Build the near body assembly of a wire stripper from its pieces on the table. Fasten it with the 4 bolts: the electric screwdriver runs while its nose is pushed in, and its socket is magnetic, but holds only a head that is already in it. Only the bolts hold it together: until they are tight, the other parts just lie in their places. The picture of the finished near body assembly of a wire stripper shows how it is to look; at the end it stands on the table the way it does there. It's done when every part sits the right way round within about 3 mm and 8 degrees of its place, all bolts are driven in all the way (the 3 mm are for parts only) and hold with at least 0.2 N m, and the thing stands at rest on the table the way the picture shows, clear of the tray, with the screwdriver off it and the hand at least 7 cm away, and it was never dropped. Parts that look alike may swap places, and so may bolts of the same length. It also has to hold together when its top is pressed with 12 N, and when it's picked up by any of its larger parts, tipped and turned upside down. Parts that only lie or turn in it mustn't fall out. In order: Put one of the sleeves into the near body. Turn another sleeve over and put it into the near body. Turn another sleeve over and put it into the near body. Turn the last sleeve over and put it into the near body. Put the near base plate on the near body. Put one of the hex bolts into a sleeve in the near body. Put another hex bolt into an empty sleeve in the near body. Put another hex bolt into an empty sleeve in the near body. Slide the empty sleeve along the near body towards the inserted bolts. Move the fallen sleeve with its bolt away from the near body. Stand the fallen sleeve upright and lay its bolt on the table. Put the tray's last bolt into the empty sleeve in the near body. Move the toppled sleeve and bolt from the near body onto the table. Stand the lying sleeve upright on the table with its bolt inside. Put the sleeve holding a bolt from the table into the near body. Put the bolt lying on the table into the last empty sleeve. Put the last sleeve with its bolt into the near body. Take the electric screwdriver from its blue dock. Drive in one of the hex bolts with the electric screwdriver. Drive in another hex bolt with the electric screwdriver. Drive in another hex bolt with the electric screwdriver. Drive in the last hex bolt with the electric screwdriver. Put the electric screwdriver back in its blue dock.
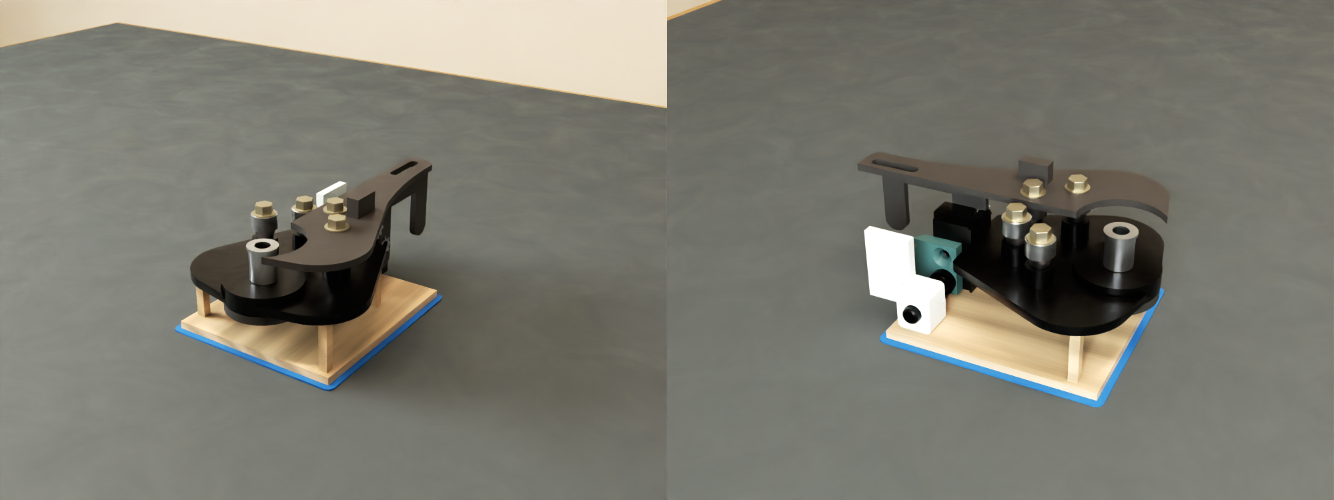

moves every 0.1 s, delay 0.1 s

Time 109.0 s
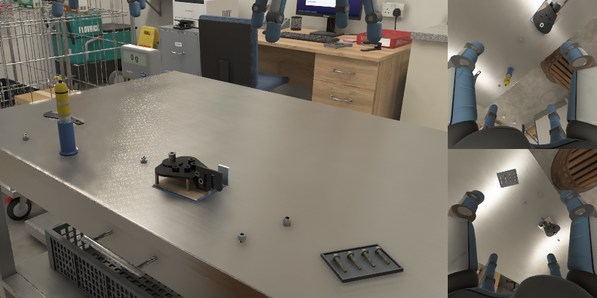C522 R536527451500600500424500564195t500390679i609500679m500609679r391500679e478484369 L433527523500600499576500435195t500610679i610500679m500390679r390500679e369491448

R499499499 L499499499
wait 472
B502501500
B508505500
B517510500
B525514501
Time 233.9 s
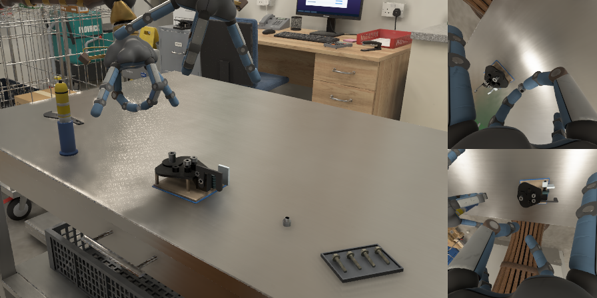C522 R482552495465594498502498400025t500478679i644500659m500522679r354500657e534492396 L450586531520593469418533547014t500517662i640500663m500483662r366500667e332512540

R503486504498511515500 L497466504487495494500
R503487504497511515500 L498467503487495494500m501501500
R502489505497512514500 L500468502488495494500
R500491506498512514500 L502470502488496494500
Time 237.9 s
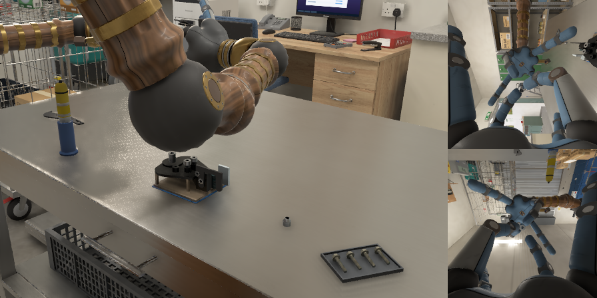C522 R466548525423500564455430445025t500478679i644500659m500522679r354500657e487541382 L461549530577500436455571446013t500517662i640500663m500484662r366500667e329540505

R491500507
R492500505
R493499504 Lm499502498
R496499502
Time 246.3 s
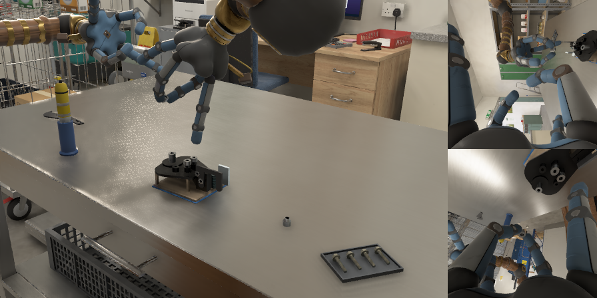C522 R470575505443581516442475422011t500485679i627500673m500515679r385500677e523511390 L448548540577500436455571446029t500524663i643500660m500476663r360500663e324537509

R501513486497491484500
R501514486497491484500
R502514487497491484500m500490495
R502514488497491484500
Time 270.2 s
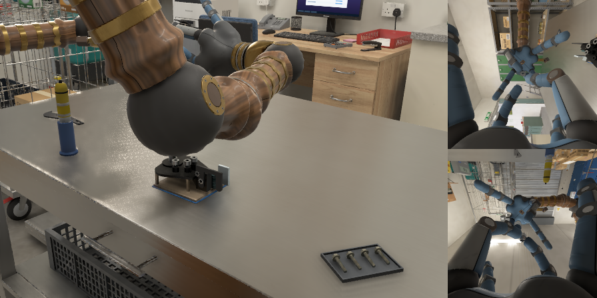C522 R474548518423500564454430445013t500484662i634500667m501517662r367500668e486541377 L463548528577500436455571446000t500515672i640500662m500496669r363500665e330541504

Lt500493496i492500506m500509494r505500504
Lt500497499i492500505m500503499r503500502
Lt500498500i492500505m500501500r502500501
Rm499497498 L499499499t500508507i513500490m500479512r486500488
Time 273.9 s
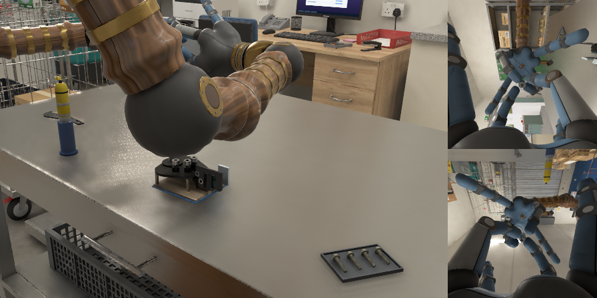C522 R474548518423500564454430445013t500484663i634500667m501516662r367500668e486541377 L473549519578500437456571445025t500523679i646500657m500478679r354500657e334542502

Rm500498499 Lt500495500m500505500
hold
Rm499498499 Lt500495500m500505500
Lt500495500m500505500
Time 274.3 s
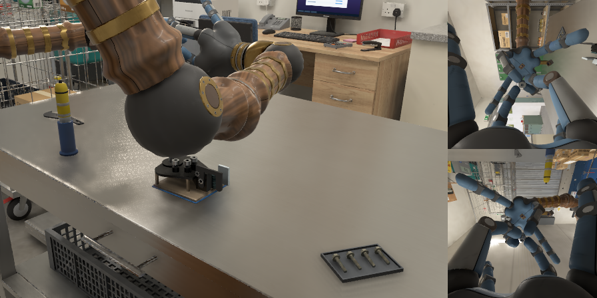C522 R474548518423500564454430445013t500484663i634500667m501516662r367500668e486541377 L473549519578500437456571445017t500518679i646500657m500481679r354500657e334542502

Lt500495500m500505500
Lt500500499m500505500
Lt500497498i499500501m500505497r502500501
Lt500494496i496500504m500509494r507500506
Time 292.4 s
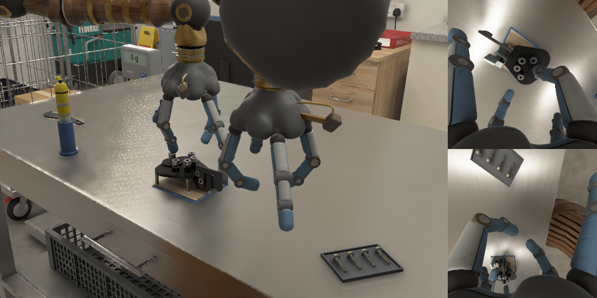C522 R520594433500600500400500491029t500475663i646500657m500524663r354500658e512509330 L482597502497600503424500435115t500568687i626500672m500433688r374500672e382521524

Lt500541492i484500507m500457491r517500507
Lt500519495m500477493
Lt500509497r504500501
hold
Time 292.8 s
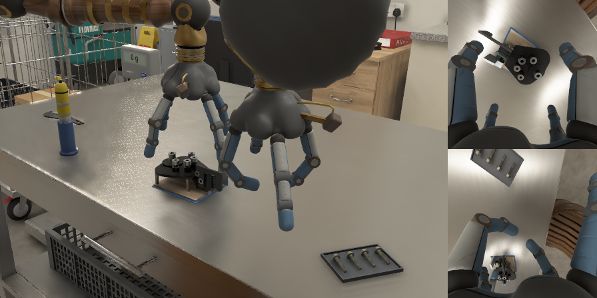C522 R520594433500600500400500491029t500475663i646500657m500524663r354500658e512509330 L482597502497600503424500435195t500610679i611500679m500391679r390500679e382521524

Lt500501499
Lt500499500
hold
Lt500497500i498500500m500502500r502500500
L497490501500502500500t500497501i497500501m500503501r503500501
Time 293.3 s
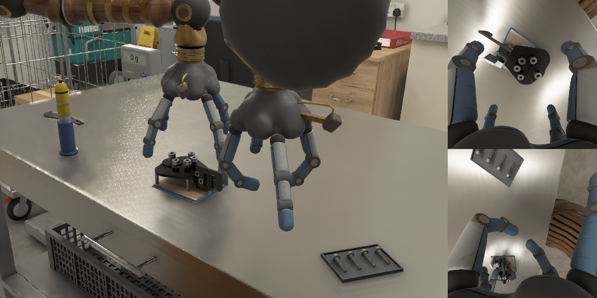C522 R520594433500600500400500491029t500475663i646500657m500524663r354500658e512509330 L482597502497600503424500435195t500610679i610500679m500391679r391500679e382521524

L495480503500505500500t500490503i486500504m500514504r514500504
L486475513500509500500t500483505i474500506m500525506r525500506
L474475525499512500500t500478504i467500505m500533505r533500505e476489523
L466477533499512500500t500481503i471500503m500529503r529500503
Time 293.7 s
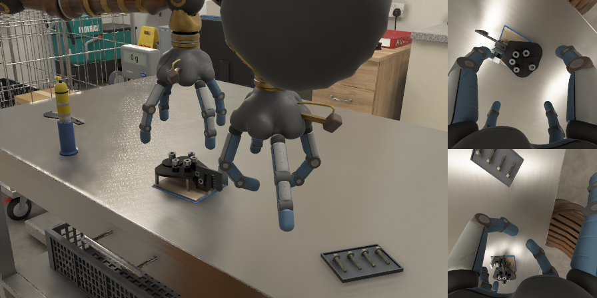C522 R520594433500600500400500491029t500475663i646500657m500524663r354500658e512509330 L476588508498600503416500445159t500593683i586500685m500414684r414500684e375518530

L464481537499512500500t500485501i478500500m500523500r523500500
L464483538499513501500t500490499i487500498m500513498r513500498e466487523
L464482539500513501500t500489497i487500496m500513496r513500496
L464481538500513501500t500496495i504500494m500495494r495500494
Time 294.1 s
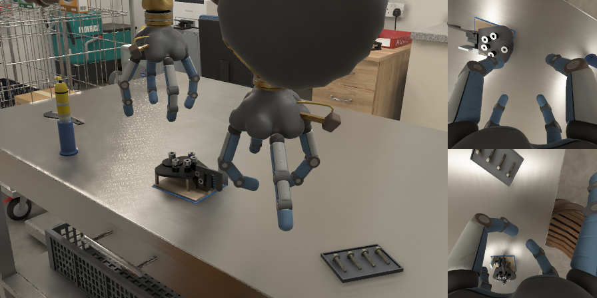C522 R520594433500600500400500491029t500475663i646500657m500524663r354500658e512509330 L460580524500600503407501462118t500575683i563500683m500438683r438500683e358513539

L464481537499513501500t500509496i501500496m500499496r499500496e466481519
L463482536499512501500t500506497
L462481536499512501500t500497499i497500499m500503499r503500499
L462481535499513501500t500488500i494500500m500505500r505500500e465479514
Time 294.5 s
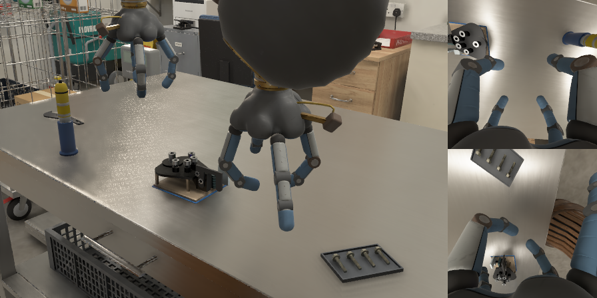C522 R520594433500600500400500491029t500475663i646500657m500524663r354500658e512509330 L445572540500600502402500481122t500578679i564500679m500436679r436500679e340506546

L464481534500513501500t500488500i493500500m500507500r507500500
L466482534500512501500t500488500i489500500m500511500r511500500
L466483535499512501500t500488500i487500500m500512500r512500500
L465488536499513500500t500488500i487500500m500512500r512500500e468479507
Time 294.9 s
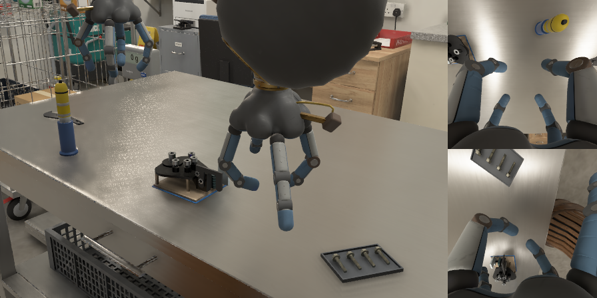C522 R520594433500600500400500491029t500475663i646500657m500524663r354500658e512508330 L429564555500600502400500501095t500562679i553500679m500447679r447500679e325497550

L463497537500513500500t500488500i487500500m500512500r512500500
L463508537500512501500t500487500i488500500m500512500r512500500
L466518536500512501500t500487500i494500500m500506500r506500500
L468524536500513500500t500487500i494500500m500505500r506500500e480494497
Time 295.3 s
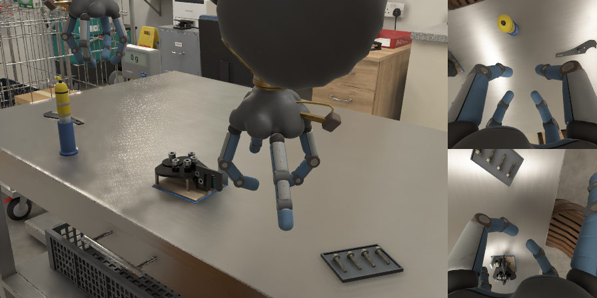C522 R520593433500600500400500491029t500475663i646500657m500524663r354500658e512509330 L414567571500600501402500521066t500546679i539500679m500460679r460500679e311491549

L467525536500513500500t500487500i494500500m500505500r505500500
L467524534500512500500t500494500m500505500r505500500
L468523531500512500500t500494500i494500500m500507500r507500500
L469522531501512500500t500494500i493500500m500510500r511500500
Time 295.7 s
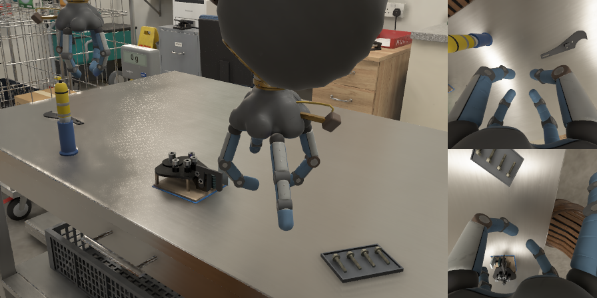C522 R520593433500600500400500491029t500475663i646500657m500524663r354500658e512509330 L399578586500600500408500539050t500535679i533500680m500465679r465500679e303490547

L469522532501513500500i493500500m500506500r506500500e494495499
L467523533500513500500t500494499i493500499m500506499r506500499
L466524534501512500500t500494499m500504499r504500499
L466524533501512500500t500495497i492500496m500508496r509500496
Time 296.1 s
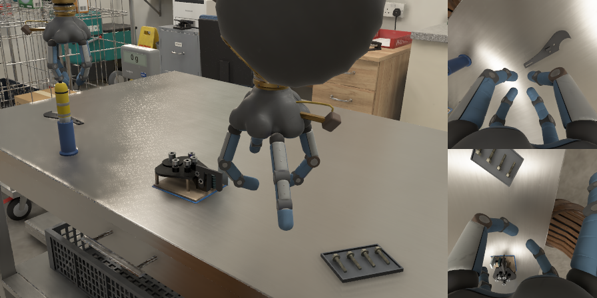C522 R520594433500600500400500491029t500475663i646500657m500524663r354500658e512508330 L385589601500600500418501557034t500527679i526500679m500473679r473500679e301489546

L466523532501513500500t500489494i482500490m500518491r519500491
L470524529501512500500t500483491i474500485m500526485r527500485e506502502
L475526524501510501500i478500487m500522487r522500487
L485525515501506501500t500493497i489499494m500512494r511500494
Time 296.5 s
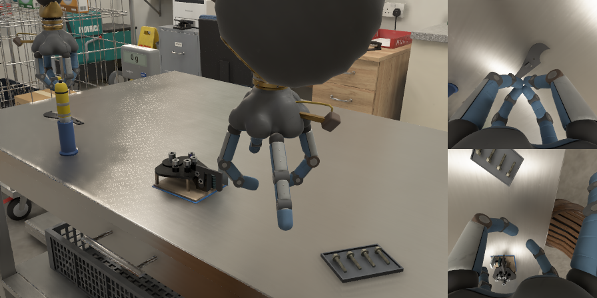C522 R520593433500600500400500491029t500475663i646500657m500524663r354500658e512509330 L371601614500600499429501570005t500514672i509501670m500489670r491501670e302490546

L494523506t500511507i516499509m500486509r484499509
L499515500m500486508
Lt500509505
hold
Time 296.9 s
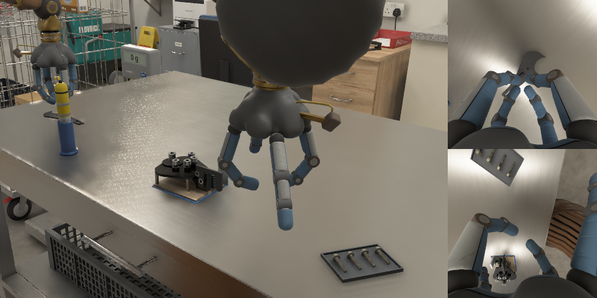C522 R520593433500600500400500491029t500475663i646500657m500524663r354500658e512508330 L370608616500600500430500572027t500524679i522500678m500477678r478500678e305494546

hold
L500499499r499500500
hold
hold
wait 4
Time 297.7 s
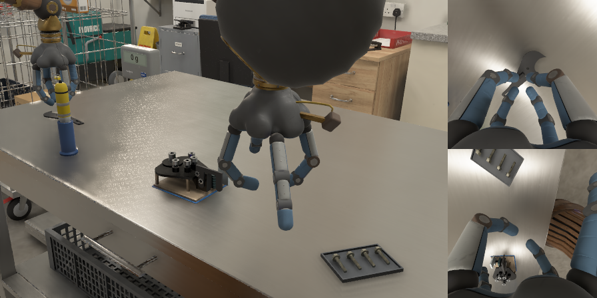C522 R520593433500600500400500491029t500475663i646500657m500524663r354500658e512508330 L370608615500600500430500572029t500525679i524500679m500476679r475500679e305494546

L500502499
L501510497
L501516496
L500516497
L498513499
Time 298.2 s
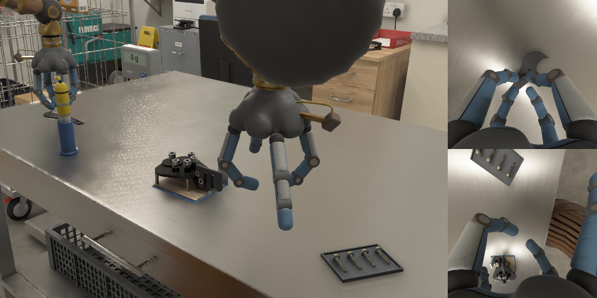C522 R520593433500600500400500491029t500475663i646500657m500524663r354500658e512509330 L370613615500600500430500572029t500525679i524500679m500476679r475500679e308497545

L499512498e507504500
L499509499
hold
hold
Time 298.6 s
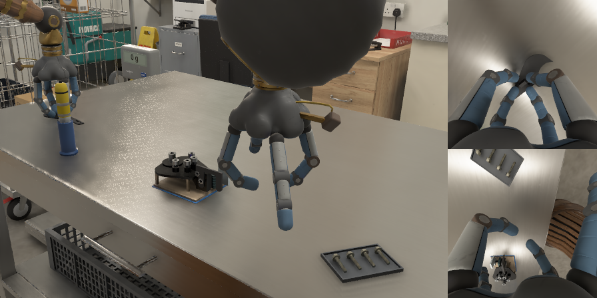C522 R520593433500600500400500491029t500475663i646500657m500524663r354500658e512509330 L370618615500600500430500572029t500525679i524500679m500476679r476500679e309498545

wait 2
L500499499
hold
L500500499t500497500i497500500m500502500r503500500
Lt500495500i495500500m500504500r505500500
Lt500498500
Lt500502500i494500500m500505500r505500500
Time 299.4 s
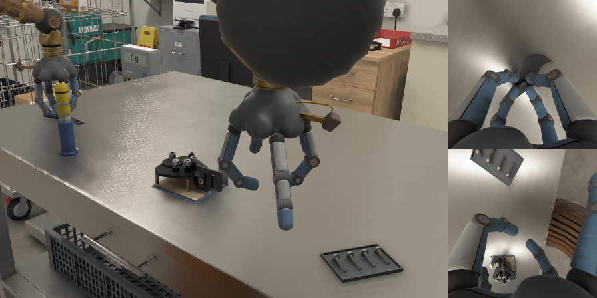C522 R520593433500600500400500491029t500475663i646500657m500524663r354500658e512509330 L370618615500600500430500572024t500521679i521500679m500478679r478500679e310498545

Li495500500m500505500r505500500
Li494500500m500505500r505500500
Li499500499m500505500r505500500
Lm500505500r505500500
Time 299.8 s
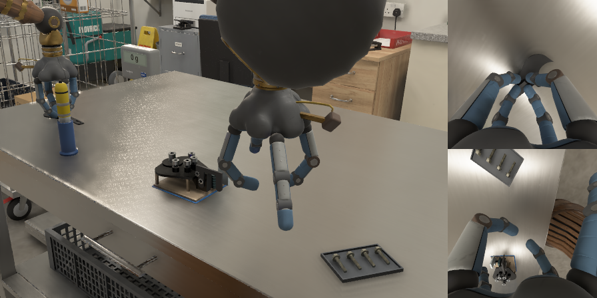C522 R520593433500600500400500491029t500475663i646500657m500524663r354500658e512509330 L370618615500600500430500572022t500524679i518500680m500483679r484500679e309498545

Lm500500499r505500500
Lm500499500r506500500
Lt500498499i497500499m500504498r503500498
Lt500494498i492500496m500511496r508500495
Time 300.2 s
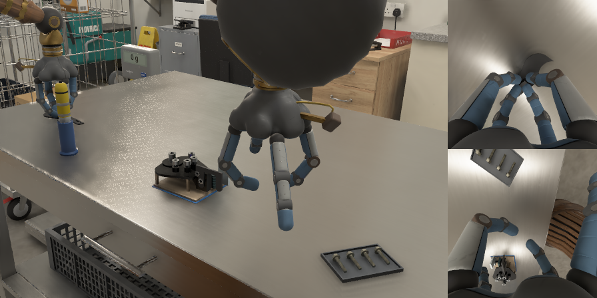C522 R520594433500600500400500491029t500475663i646500657m500524663r354500658e512509330 L370618615500600500430500572021t500524679i517500679m500483679r488500680e310498545

L498501499500500500500t500491496i487500493m500516492r513500491
Lt500491496i487500493m499516492r514500492
L499498499i489499494m499514492r513499492
Lt500494496
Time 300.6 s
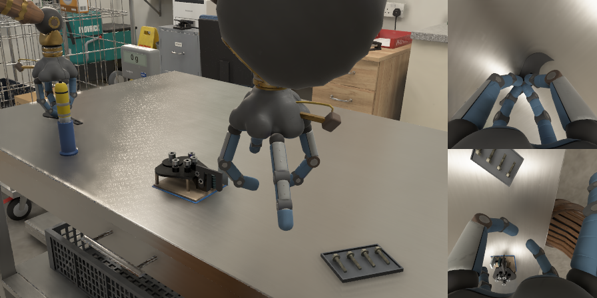C522 R520593433500600500400500491029t500475663i646500657m500524663r354500658e512509330 L370618615500600500430500572013t500520677i513501677m501487678r490501678e309499545

hold
Lr512498492
hold
hold
hold
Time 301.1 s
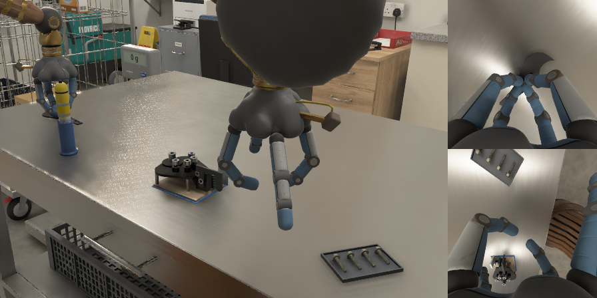C522 R520593433500600500400500491029t500475663i646500657m500524663r354500658e512509330 L370618615500600500430500572013t500520677i513501677m501488678r490502677e309498545

hold
hold
hold
Lt500494497
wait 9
Lr512497493
hold
hold
hold
hold
Rt500499501m500502501
Rt500486510i494500505m500515510r506500505
Rt500462518i481500513m500543519r519500513
Rt500434517i470500519m500563517r530500518
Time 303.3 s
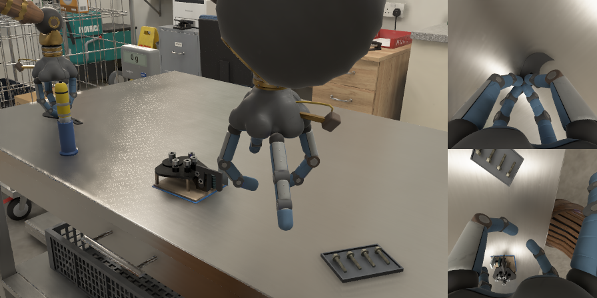C522 R520593433500600500400500491045t500468669i643500660m500532669r357500660e512509330 L370618615500600500430500572013t500520677i513501677m500488678r490501678e309498545

Rt500435507i470500516m500570506r529500516
hold
Rt500477495r509500504
Rm500508497
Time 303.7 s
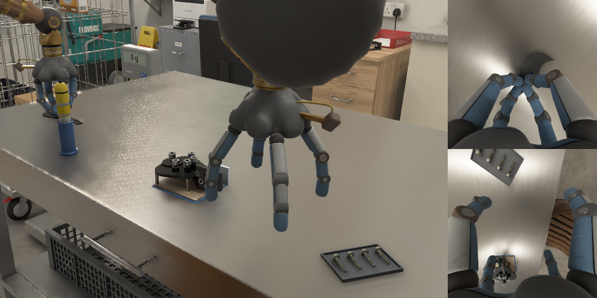C522 R520593433500600500400500491189t500397681i611500678m500606681r388500678e512509330 L370618615500600500430500572013t500520677i513501677m500488678r490501678e309498545

Rt500495499i499500501
hold
hold
R501500499500501500500t500506500i495500500m500495500r505500500 L499497499
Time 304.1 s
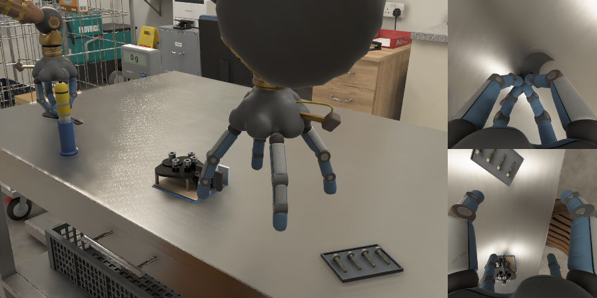C522 R520593433500600500400500491195t500390679i610500679m500610679r390500679e512509330 L370618615500600500430500572013t500520677i513501677m500488678r490501678e309498545

R503502498498503499500t500505500r506500500 L499492499
R506503497497504498500t500508500i492500500m500491500r509500500 L501483498
R507502498497504498500t500503500m500495500r505500500 L504473494
R507502498496505497500t500506500i492500500m500492500r508500500 L509465487
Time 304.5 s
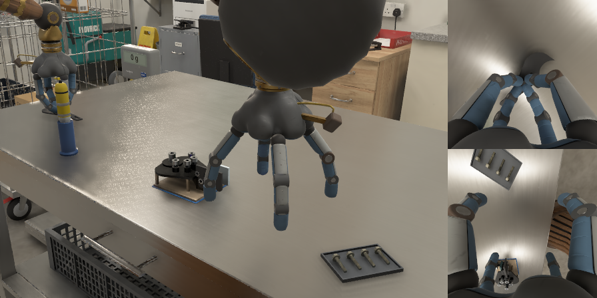C522 R522595433502600496400502496183t500398679i601500679m500601679r399500679e513509332 L371611614500600500430500572013t500520677i513501677m500488678r490501678e306496545

R507502498496505497500t500508500i496500500m500495500r505500500 L516461478500499500500e486483504
R508502498497505498500t500508500i493500500m500492500r508500500 L522459473
R508502498497504498500t500507500i490500500m500490500r511500500 L523459472499499500500i490498494
R507502498497504497500t500506500i489500500m500488500r512500500 L523460472499499500500
